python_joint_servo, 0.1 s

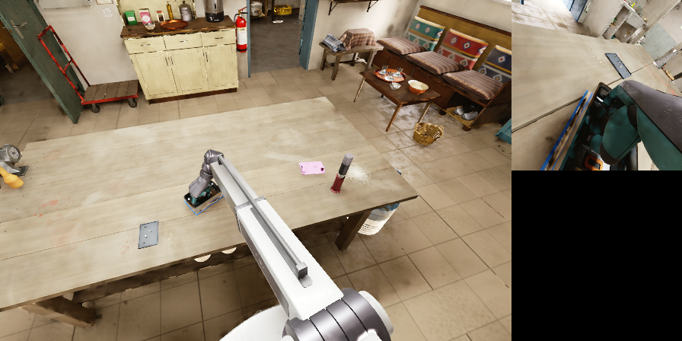R joints -10 74 274 35 -86 -112, 705 220 12, 0 -1 -100, -43 90 -1, 0, tips 18 37 104, 19 58 104, 7 33 75, -8 29 68, -17 31 60. Torso joints 685. Base. Camera 31 150 904, 65 -19 -73, -27 -96 0
arm.servo_j([-0.172, 1.287, 0.274, 0.616, -1.497, -1.953])
arm.gripper.move(0.000)
arm.move_thumb(0.018, 0.037, 0.104)
arm.move_index(0.019, 0.058, 0.104)
arm.move_middle(0.007, 0.033, 0.075)
arm.move_ring(-0.008, 0.029, 0.068)
arm.move_little(-0.017, 0.031, 0.060)
torso.move(0.685)
base.move(0.000, 0.000, 0.000)

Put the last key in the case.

arm.servo_j([-0.172, 1.283, 0.275, 0.616, -1.494, -1.955])
arm.move_thumb(0.018, 0.039, 0.103)
arm.move_index(0.020, 0.054, 0.102)
arm.move_ring(-0.008, 0.029, 0.067)
arm.move_little(-0.017, 0.031, 0.061)
